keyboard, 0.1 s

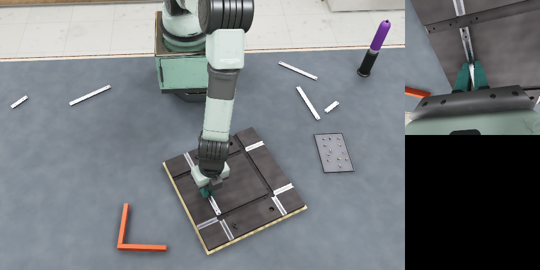R 15 1035 546, -6 100 -3, 90 7 43, 13. Camera 1071, 0 81 58, 100 0 0

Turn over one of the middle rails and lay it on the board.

> a1 f1 l1 x13
